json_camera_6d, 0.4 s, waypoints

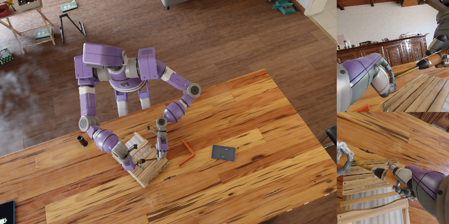R -209 297 1639, 10 -3 99, 19 98 1, 0, tips 66 96 79, 21 31 75, 5 28 62, -11 27 53. L -61 288 1628, -19 93 31, -31 -36 88, 0, tips 18 -39 106, 19 -51 108, 7 -45 62, -10 -43 56. Base. Camera 2397, -7 -53 -84
{"right": {"position": [-0.209, 0.297, 1.639], "rotation": [0.978, -0.183, -0.101, 0.185, 0.983, 0.012], "gripper": 0.000, "thumb": [0.066, 0.096, 0.079], "index": [0.021, 0.031, 0.075], "middle": [0.005, 0.028, 0.062], "ring": [-0.011, 0.027, 0.053]}, "left": {"position": [-0.061, 0.288, 1.628], "rotation": [-0.930, -0.071, -0.361, -0.314, -0.361, 0.878], "gripper": 0.000, "thumb": [0.018, -0.039, 0.106], "index": [0.019, -0.051, 0.108], "middle": [0.007, -0.045, 0.062], "ring": [-0.010, -0.043, 0.056]}, "base": [0.000, 0.000, 0.000]}

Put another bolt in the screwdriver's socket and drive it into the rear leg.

{"right": {"position": [-0.206, 0.296, 1.639], "rotation": [0.979, -0.185, -0.087, 0.187, 0.982, 0.012], "gripper": 0.000, "thumb": [0.064, 0.095, 0.080], "index": [0.021, 0.031, 0.069], "middle": [0.006, 0.030, 0.059], "ring": [-0.011, 0.030, 0.050]}, "left": {"position": [-0.055, 0.286, 1.632], "rotation": [-0.930, -0.077, -0.360, -0.311, -0.361, 0.879], "gripper": 0.000, "thumb": [0.019, -0.045, 0.103], "index": [0.020, -0.046, 0.105], "middle": [0.007, -0.046, 0.062], "ring": [-0.010, -0.043, 0.056]}, "base": [0.000, 0.000, 0.000]}
